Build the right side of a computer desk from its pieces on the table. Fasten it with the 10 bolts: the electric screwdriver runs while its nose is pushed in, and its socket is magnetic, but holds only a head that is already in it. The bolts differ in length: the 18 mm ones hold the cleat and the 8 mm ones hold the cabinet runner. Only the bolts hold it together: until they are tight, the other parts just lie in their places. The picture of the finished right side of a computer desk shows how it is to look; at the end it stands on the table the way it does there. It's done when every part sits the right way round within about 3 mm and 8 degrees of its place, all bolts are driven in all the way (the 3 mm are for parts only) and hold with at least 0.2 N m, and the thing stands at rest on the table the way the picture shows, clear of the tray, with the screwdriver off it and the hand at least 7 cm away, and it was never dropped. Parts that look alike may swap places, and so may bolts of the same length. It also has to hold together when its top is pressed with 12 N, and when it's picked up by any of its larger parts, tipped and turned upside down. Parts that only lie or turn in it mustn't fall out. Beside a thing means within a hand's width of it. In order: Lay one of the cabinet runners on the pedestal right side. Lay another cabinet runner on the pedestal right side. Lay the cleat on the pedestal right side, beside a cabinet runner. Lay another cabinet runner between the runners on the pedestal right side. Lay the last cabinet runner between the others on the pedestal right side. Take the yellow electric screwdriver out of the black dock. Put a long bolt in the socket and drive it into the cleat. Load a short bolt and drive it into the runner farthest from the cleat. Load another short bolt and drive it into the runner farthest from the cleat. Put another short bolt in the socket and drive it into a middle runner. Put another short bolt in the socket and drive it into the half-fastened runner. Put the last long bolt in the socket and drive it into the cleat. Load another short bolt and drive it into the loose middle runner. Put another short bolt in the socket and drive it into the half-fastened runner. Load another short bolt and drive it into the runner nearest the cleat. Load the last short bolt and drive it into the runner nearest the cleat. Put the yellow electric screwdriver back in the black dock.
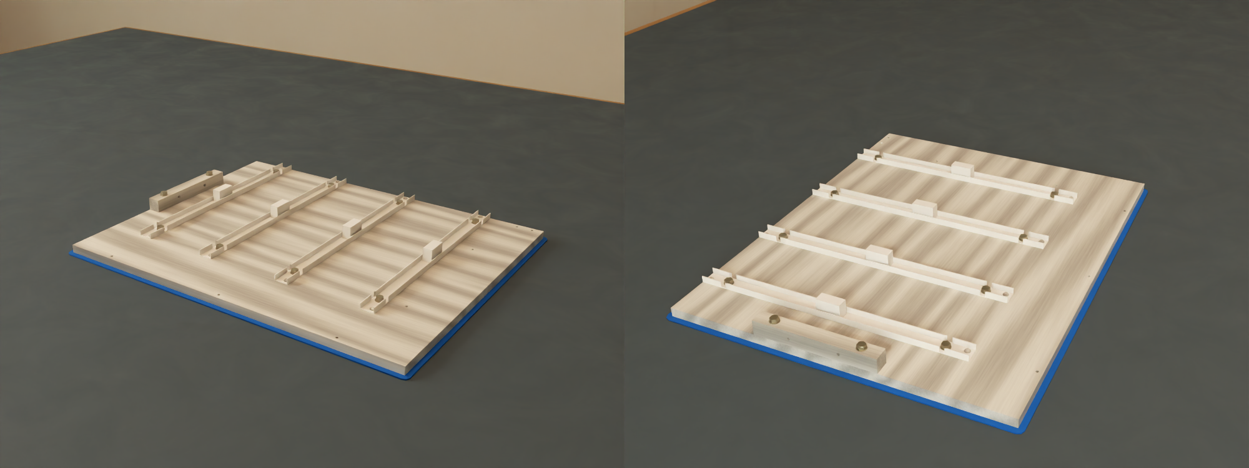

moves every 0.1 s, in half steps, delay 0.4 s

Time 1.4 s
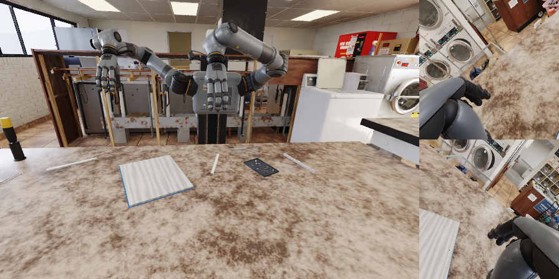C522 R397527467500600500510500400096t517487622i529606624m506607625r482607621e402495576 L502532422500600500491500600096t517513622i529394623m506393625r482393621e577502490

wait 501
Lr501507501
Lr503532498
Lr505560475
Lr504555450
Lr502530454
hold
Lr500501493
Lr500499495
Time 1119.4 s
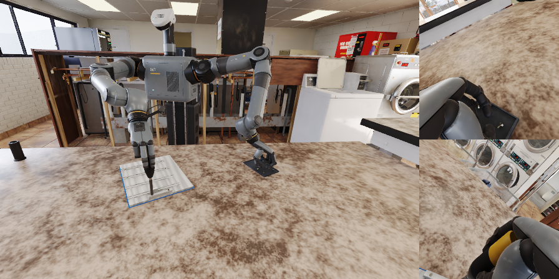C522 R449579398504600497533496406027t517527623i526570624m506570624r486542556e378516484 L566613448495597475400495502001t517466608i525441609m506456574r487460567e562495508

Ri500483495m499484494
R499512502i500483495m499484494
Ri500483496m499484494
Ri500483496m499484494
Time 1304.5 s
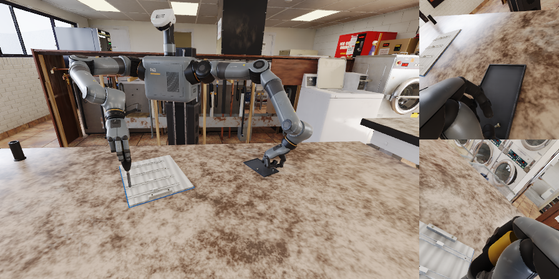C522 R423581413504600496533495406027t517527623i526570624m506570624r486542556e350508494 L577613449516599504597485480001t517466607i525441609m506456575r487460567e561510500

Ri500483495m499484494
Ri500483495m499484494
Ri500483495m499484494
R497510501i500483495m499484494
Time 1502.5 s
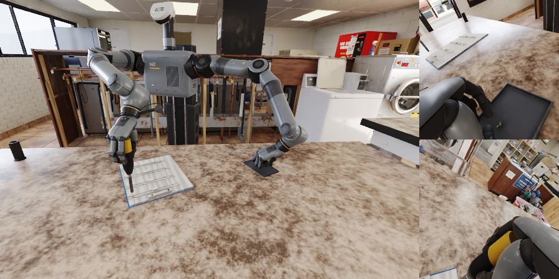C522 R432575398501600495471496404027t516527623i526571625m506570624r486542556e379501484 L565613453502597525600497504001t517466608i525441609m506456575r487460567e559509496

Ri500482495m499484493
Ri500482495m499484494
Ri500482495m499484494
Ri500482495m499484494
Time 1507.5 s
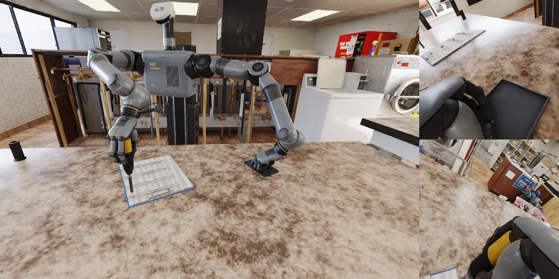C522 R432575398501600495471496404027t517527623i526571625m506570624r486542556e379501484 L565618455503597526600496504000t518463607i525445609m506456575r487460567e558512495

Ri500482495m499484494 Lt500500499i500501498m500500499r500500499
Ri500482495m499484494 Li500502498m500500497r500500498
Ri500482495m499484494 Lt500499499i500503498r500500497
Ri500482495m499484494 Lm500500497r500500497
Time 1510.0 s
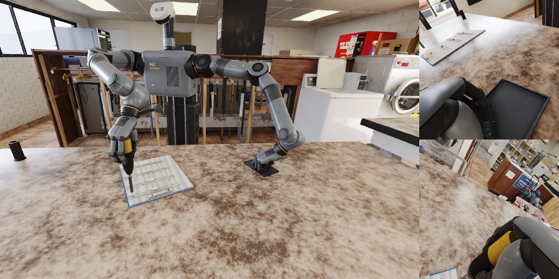C522 R432575398501600495471496404027t517527623i526571625m506570624r486542556e379501484 L565618455503597526600496504000t517461607i524449609m506456570r487460562e558512495

Ri500482495m499484494
Ri500482495m499484494
Ri500482495m499484494
Ri500482495m499484494
Ri500482495m499484494
Ri500482495m499484494
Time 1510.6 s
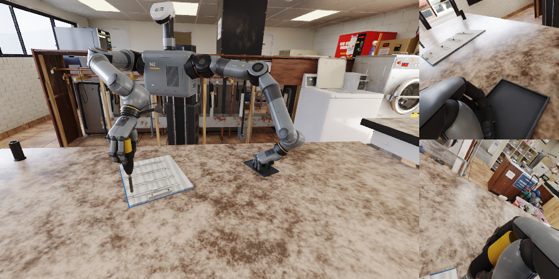C522 R432575398501600495471496404027t517527623i526571625m506570624r486542556e379501484 L565618455503597526600496504000t517461607i524449609m506456570r487460562e558512495

Ri500482495m499484494
Ri500482495m499484494
Ri500482495m499484494
Ri500482495m499484493
Ri500482495m499484493
Ri500482495m499484494
Ri500482495m499484494
Ri500482495m499484494
Ri500482495m499484494
Ri500482495m499484494 Lt501498500
Ri500482495m499484494
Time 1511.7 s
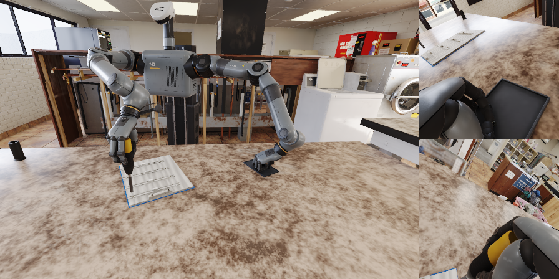C522 R432575398501600495471496404027t517527623i526571625m506570624r486542556e379501484 L565618455503597526600496504000t517461607i524449609m506456570r487460562e558512495

Ri500482495m499484494
Ri500482495m499484494
Ri500482495m499484494
Ri500482495m499484494
Ri500482495m499484494
Ri500482495m499484494
Ri500482495m499484493
Ri500482495m499484493
Ri500482495m499484494
Ri500482495m499484494
Ri500482495m499484494
Ri500482495m499484494 L500500500
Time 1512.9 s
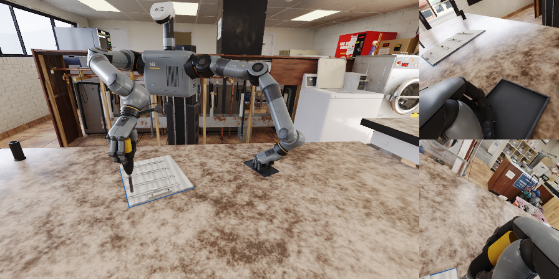C522 R432575398501600495471496404027t517527623i526571625m506570624r486542556e379501484 L565618455503597526600496504000t518461607i524449609m506456570r487460562e558512495

R503494504i500482495m499484494 L500488500
R505492507500498500500i500482495m499484494 L502472501i500502499
R506490510500496500500i500482495m499484494 L498454495503508499500
R506488514500496500500i500482495m499484494 L491444487506520496500
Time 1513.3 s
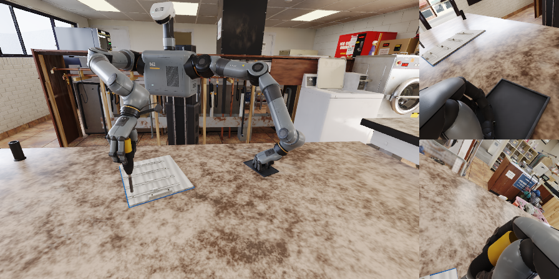C522 R432575398501600495471496404027t517527623i526571625m506570624r486542556e379501484 L565618455503597526600496504000t517461607i524449609m506456570r487460562e558512495

R508486515500494500500i500482495m499484494 L484456472511536492500
R511484519500492500500i500482495m499484494 L478476458514550489500
R517484524500490500500i500482495m499484494 L474488454516558486500
R523482527500490500500i500482495m499484494 L472492457514558485500i500502499
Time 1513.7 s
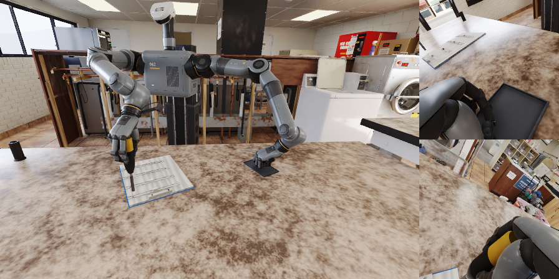C522 R434574399501600495473496404027t517527623i526571625m506570624r486542556e377499484 L565611454505596527600495499000t518461607i524449609m506456570r487460562e559506496

R525478532500490500500i500482495m499484493 L466492464511558483500e463514453
R525476535500490500500i500482495m499484493e489484504 L463492466510558480500
R525478535500490500500i500482495m499484494 L461494470508558479500
R524480534501488498500i500482495m499484494 L463496475505558480500
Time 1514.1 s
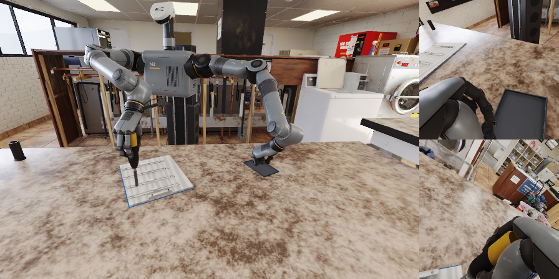C522 R436571403501600495478496403027t517527623i526571625m506570624r486542556e375497485 L561606447521593531594490467000t518461607i524449609m506456570r487460562e555510489

R527476531501488498500i500482495m499484494 L462494477501558480500e483492481
R528480534500490500500i500482495m499484494 L461496483500558478500
R528478534500490500500i500482495m499484494 L461494488499558479500
R525478532500488500500i500482495m499484494 L462496491496558480500
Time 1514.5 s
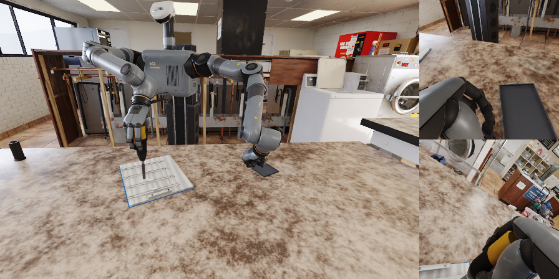C522 R442567411501600495486495401027t517527623i526571625m506569624r486542556e373493485 L554603438548585521564482426000t518461607i524449609m506456570r487460562e547513480

R523480531500488500500i500482495m499484494 L460496492494558481500
R523480531500490500500i500482495m499484494 L458496495492556480500
R525478532500490500500i500482495m499484494 L456496499489556481500
R525478530502488501500i500482495m499484494 L457496501487558485500
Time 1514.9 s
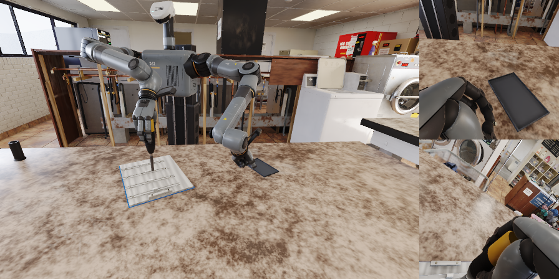C522 R448563418502600495495496400027t517527623i526571625m506570624r486542556e372490486 L546602433565576495522475406000t518461607i524449609m506456570r487460562e544512477

R524478529502488501500i500482495m499484494 L456494503486558487500
R524478529501490498500i500482495m499484494 L457494506485556486500e504496502
R525478532499490497500i500482495m499484494 L458496509484556488500
R525478532500490500500i500482495m499484494 L455496509483558489500
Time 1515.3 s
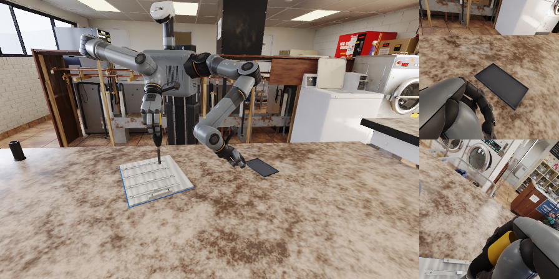C522 R453559425502600496503496400027t517527623i526571625m506570624r486542556e372487486 L537601430565565461477468408000t518461607i524450609m506456570r487460562e545512477

R525476532500488500500i500482495m499484493 L454494513481558493500
R525478532500488500500i500482495m499484493 L453494515480558495500
R523478531500490500500i500482495m499484494 L453496515479558497500
R522480533500490500500i500482495m499484494 L453496515479558498500
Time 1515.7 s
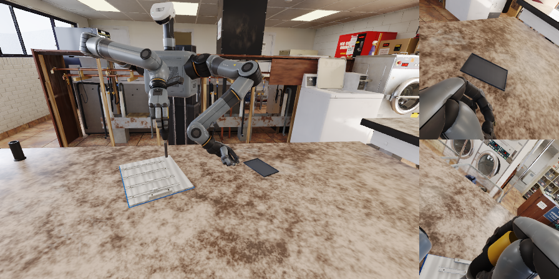C522 R459554431503600496512496401027t517527623i526571625m506570624r486542556e372485487 L527600430546553429437463431000t518461607i524450609m506456570r487460562e546512478

R524480534500488500500i500482495m499484494 L449496518479558501500
R525478530500488500500i500482495m499484494 L446496520480558504500t500498499
R524482529500490500500i500482495m499484494 L445494522479558506500
R521488530500490500500i500482495m499484494 L446494525480558508500
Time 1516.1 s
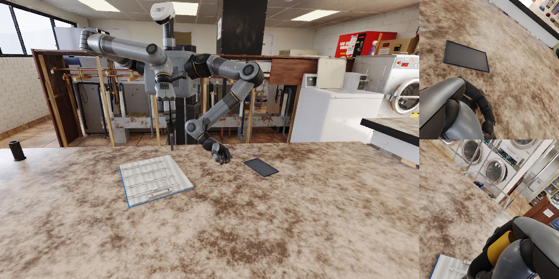C522 R464550438503600496520496402027t517527623i526571625m506569624r486542556e373483487 L515598432512540409414458471000t518461607i524450609m506456570r487460562e548513481

R517496528500492500500i500482495m499484494 L446494525481558511500e516498521
R515504525501494498500i500482495m499484494 L443492526481560511500
R509512518501496498500i500482495m499484494 L442492528483560512500e516498521
R504518511500498500500i500482495m499484494e505502498 L440494527487558514500t500499500i500502499
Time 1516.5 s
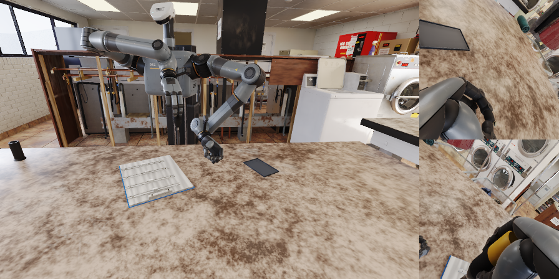C522 R469546445503600496528496404027t517527623i526571625m506570624r486542556e374481488 L501596437470525408412454516000t517460607i524450609m506456570r487460562e551513484

R499516506i500482495m499484494 L440496527489556514500
R499514506i500482495m499484494 L441496525490554515500
R501512507i500482495m499484494 L452502521494542513500
R503506504i500482495m499484494 L466502515497528507500i500502499
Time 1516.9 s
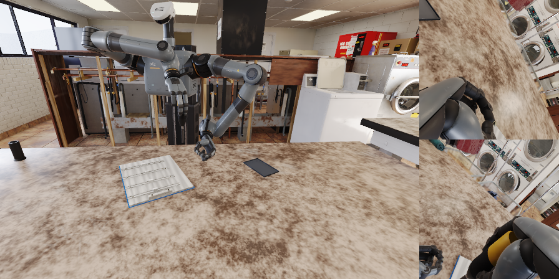C522 R472548450504600497532496405027t517527623i526571625m506570624r486542556e375481487 L488594443436512424430452553000t517460607i524450609m506456570r487460562e553513488

Ri500482495m499484494 L481500506498516504500
Ri500482495m499484494 Lt500498499
Ri500482495m499484494
Ri500482495m499484494
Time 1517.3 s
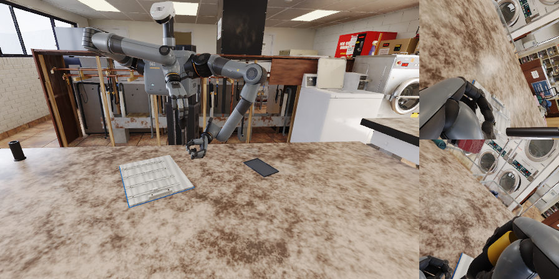C522 R472552451504600497532496405027t517527623i526571625m506570624r486542556e376482487 L474593450411498455462451578000t517460607i524451609m506456570r487460562e552513486

Ri500482495m499484494
Ri500482495m499484494
Ri500482495m499484494
R499498502i500482495m499484494
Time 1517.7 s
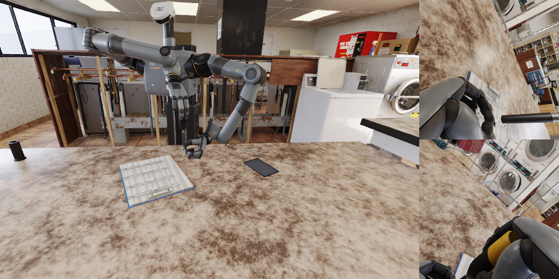C522 R472552451504600497532496405027t517527623i526571625m506570624r486542556e376482487 L472593451409497459466450580000t517460607i524451609m506456570r487460562e552513486

Ri500482495m499484494
Ri500482495m499484494
Ri500482495m499484494
Ri500482494m499484493
Ri500482494m499484493
Ri500482495m499484494
Ri500482495m499484494
Ri500483495m499484494
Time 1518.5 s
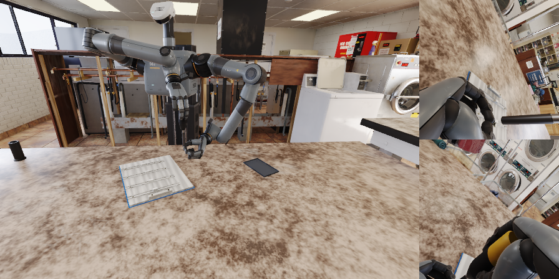C522 R472552451504600497532496405027t517527623i526571624m506570624r486542556e376482487 L472593451409497459466451580000t517460607i524451609m506456570r487460562e552513486

Ri500482495m499484494
Ri500482495m499484494
Ri500482495m499484494
Ri500482495m499484494
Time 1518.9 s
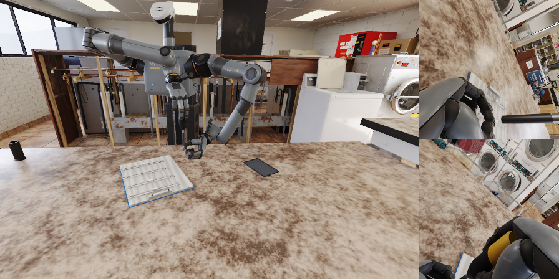C522 R472552451504600497532496405027t517527623i526571624m506569624r486542556e376482487 L472593451409497459466451580000t517460607i524451609m506456570r487460562e552513486

Ri500482495m499484494
Ri500482495m499484494
Ri500482495m499484494
Ri500482495m499484494
Ri500482495m499484494
Ri500482495m499484494
Ri500482495m499484494
Ri500482495m499484494
Ri500482495m499484494
Ri500482495m499484494
Ri500482495m499484494
Ri500482495m499484494
Ri500482495m499484494
Ri500482495m499484494
Ri500482495m499484494
Ri500482495m499484494
Ri500482495m499484494
Ri500482495m499484494 L499500502502500501500
Ri500482495m499484494 L499500502507498503500
Ri500482495m499484494 L500500500511496505500
Ri500482495m499484494 L499500502510496507500
Ri500482495m499484494 L499500502508498506500
Ri500482495m499484494 L501500503505500503500
Ri500482495m499484494 L499498502502500501500
Ri500482495m499484494
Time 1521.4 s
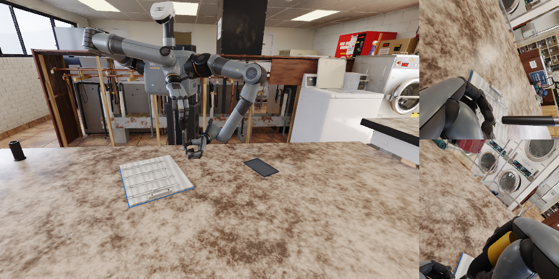C522 R472552451504600497532496405027t517527623i526571624m506569624r486542556e376482487 L472593450409497458466446577000t517460607i524451609m506456570r487460562e552512486

Ri500482495m499484494 L500500500
Ri500482495m499484494
Ri500482495m499484494
Ri500482495m499484494
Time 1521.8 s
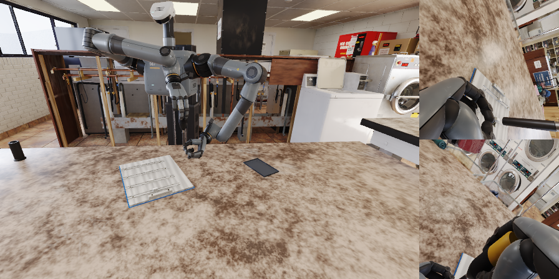C522 R472552451504600497532496405027t517527623i526571624m506569624r486542556e376482487 L472593451410496457467442574000t517460607i524451609m506456570r487460562e552512486

Rt503533487i500482495m499484494
Ri500482495m499484494
Ri500482495m499484493
Ri500483495m499484493
Rt505533487i500483495m499483493
Ri500483495m499483493
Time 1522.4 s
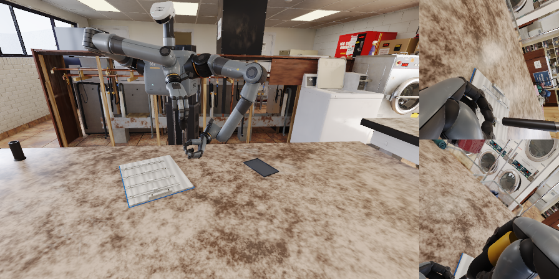C522 R472552451504600497532496405027t516527623i526571624m506570624r486542556e376482487 L472593451410496457467442574000t517460607i524451609m506456570r487460562e552512486

Ri500483495m499484493
Ri500482495m499484493
Ri500482495m499484494
Ri500483495m499484494
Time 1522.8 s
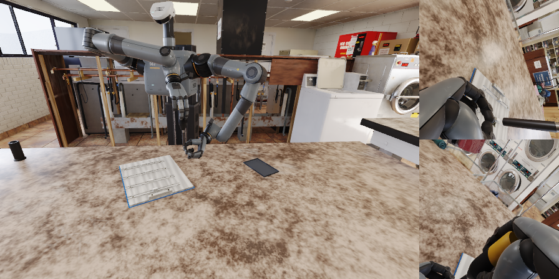C522 R472552451504600497532496405027t516527623i526571624m506570624r486542556e376482487 L472593451410496457467442574000t517460607i524451609m506456570r487460562e552512486

Ri500483495m499484494
Ri500482495m499484494
Ri500482495m499484494
Ri500482495m499484493
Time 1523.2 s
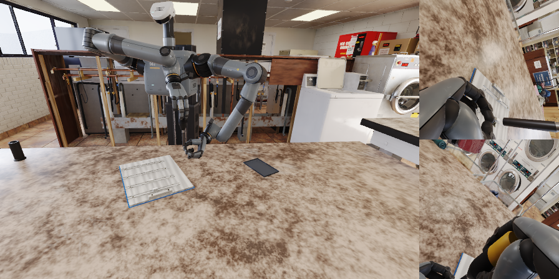C522 R472552451504600497532496405027t517527623i526571624m506570624r486542556e376482487 L472593451410496457467442574000t517460607i524451609m506456570r487460562e552512486

Ri500483495m499484493
Ri500483495m499484494
Ri500483495m499484494
Ri500482495m499484494
Ri500482495m499484494
Ri500483495m499484494
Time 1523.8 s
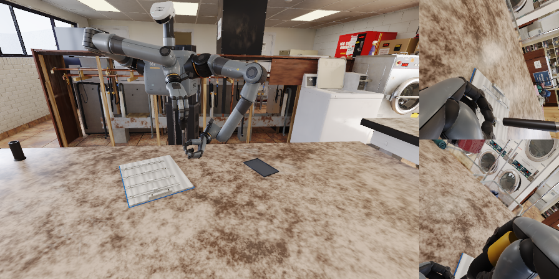C522 R472552451504600497532496405027t517527623i526571624m506570624r486542556e376482487 L472593451410496457467442574000t517460607i524451609m506456570r487460562e552512486

Ri500483495m499484494
Rt505533487i500482495m499484493
Ri500482495m499484493
Ri500482495m499484494
Ri500482495m499484494
Ri500482495m499484494
Ri500482495m499484494
